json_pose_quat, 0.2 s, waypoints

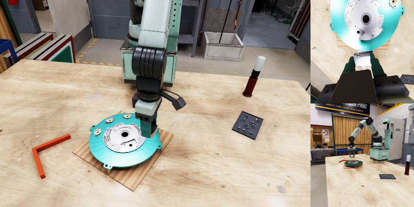R 487 55 160, -1 0 -100, -98 20 1, 44. Camera 916 107 600, -78 -6 -62, -11 99 3
{"arm": {"position": [0.487, 0.055, 0.160], "rotation": [0.004, 0.632, -0.775, -0.004], "gripper": 0.044}}

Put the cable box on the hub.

{"arm": {"position": [0.487, 0.033, 0.144], "rotation": [0.004, 0.540, -0.841, -0.004], "gripper": 0.035}}
